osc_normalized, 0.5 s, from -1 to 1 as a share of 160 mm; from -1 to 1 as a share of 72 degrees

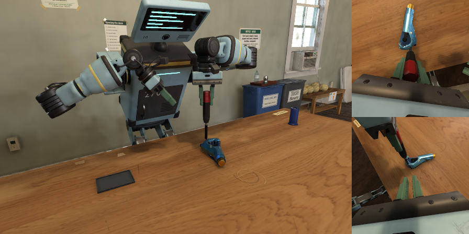R 443 -102 974, 27 58 -77, 91 -42 0, 12. L 483 29 959, 1 -2 -100, -50 -87 1, 28. Base. Camera 1115 -438 1143, -85 44 -29, 47 88 -5

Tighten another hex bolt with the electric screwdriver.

[0.000, 0.000, 0.000, 0.000, 0.000, 0.000, 0.79, -0.001, -0.001, -0.015, 0.000, 0.000, 0.000, 0.97, 0.000, 0.000, 0.000]
